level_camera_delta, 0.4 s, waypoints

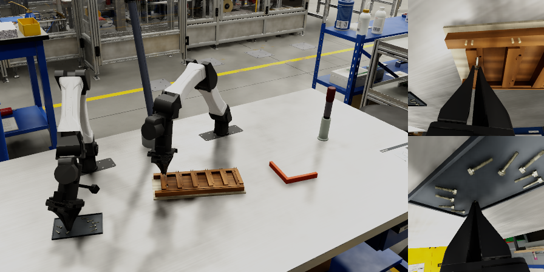R -385 855 986, -13 86 -50, 96 -1 -27, 2. L -119 819 1246, -5 96 -26, 99 1 -14, 6. Camera 873, 1 48 88, 100 -2 0

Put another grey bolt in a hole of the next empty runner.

R500498503501500500498 L500500500501500499497
